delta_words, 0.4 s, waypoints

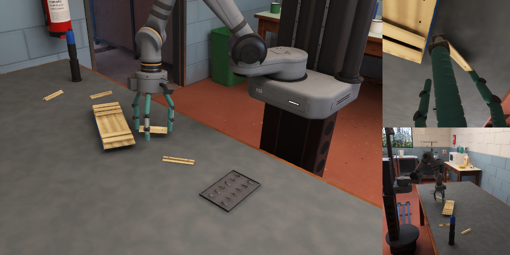R -122 576 994, -2 98 -18, 10 18 98, 110. Base. Camera 612, 1 49 87, 100 -1 0

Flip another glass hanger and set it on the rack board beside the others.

R left 87 up 60 away 52 tipnear 19 ccw 15 tipright 1 close 3
